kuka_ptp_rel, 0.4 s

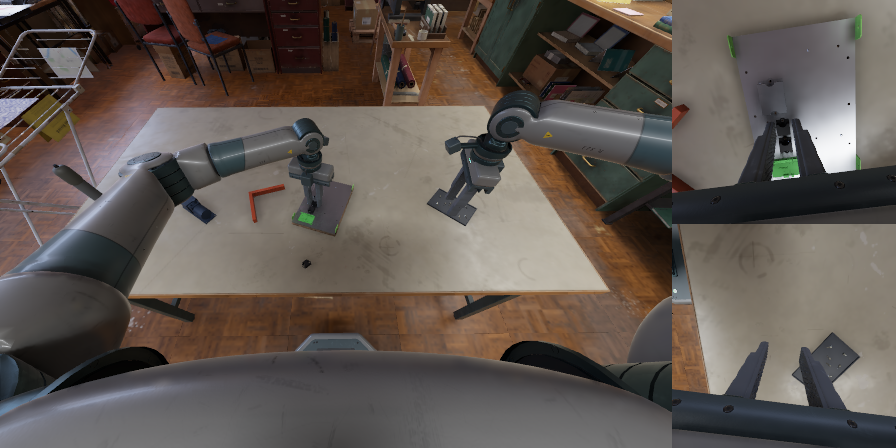R joints 89 61 -95 119 -94 84 -22, 518 -332 148, 0 1 -100, 99 -17 0, 46. L joints 69 21 -83 88 -109 90 47, 624 68 32, -1 1 -100, -32 -95 -1, 24. Torso joints 694. Base. Head -1 56. Camera 126 -2 646, 55 0 -84, -1 -100 0

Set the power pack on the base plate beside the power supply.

R: PTP_REL {A1 1.43, A2 -1.49, A3 -1.75, A4 1.09, A5 0.19, A6 -0.50, A7 4.07}
L: PTP_REL {A1 1.18, A2 0.60, A3 0.59, A4 1.30, A5 0.96, A6 1.19, A7 0.98}
SET_torso({t1 -3.1})
